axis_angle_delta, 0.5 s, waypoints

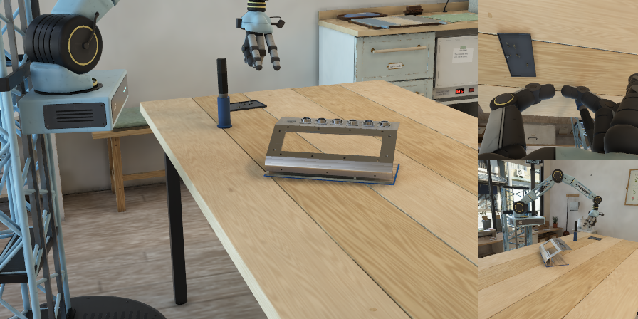R 541 605 165, -8 -7 -99, 30 -95 4, 9, tips 0 -17 158, 30 124 157, 0 15 160, -30 125 157. Camera 408 -1680 579, 3 95 -31, 100 -4 -3

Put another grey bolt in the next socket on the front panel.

position: -4.6 9.2 -4.0; rotation: 0.11 0.19 -0.98 8.1; gripper: 0.9; thumb: 0.0 0.0 0.0; index: 0.0 0.0 0.0; middle: 0.0 0.0 0.0; ring: 0.0 -0.1 0.1
